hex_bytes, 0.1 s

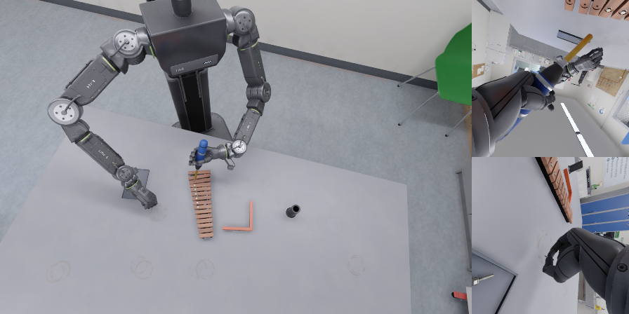R -333 1109 235, -13 86 -49, 97 0 -25, 0, tips 15 34 90, 16 45 91, 5 37 55, -9 35 49, -18 34 45. L -122 935 370, -57 -38 -73, 82 -30 -49, 0, tips 14 -48 101, 18 -60 104, 4 -34 103, -10 -49 102, -23 -48 90. Base. Camera 1137, 5 92 40, 100 -5 0

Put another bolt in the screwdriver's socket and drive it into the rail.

8158317EF795801743FFF800800800800800800800800800800800800800800800800800800800800800FFF800800800800800800800800800800800800800800800800800800
